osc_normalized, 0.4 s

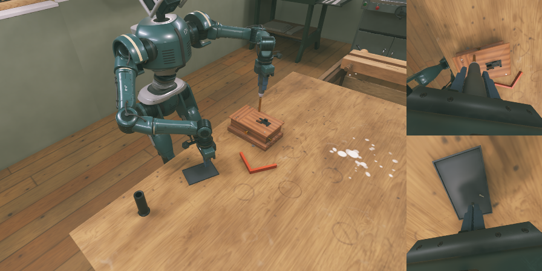R 472 -189 38, 1 1 -100, -91 41 0, 2. L 461 231 254, 0 0 -100, 87 -49 0, 35. Base. Camera 1065 -764 905, -55 53 -65, 72 70 -5

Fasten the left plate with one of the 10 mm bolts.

[-0.046, 0.120, 0.090, 0.205, -0.088, 0.571, 1.00, 0.001, 0.003, 0.121, 0.000, 0.000, 0.000, 1.00, 0.000, 0.000, 0.000]
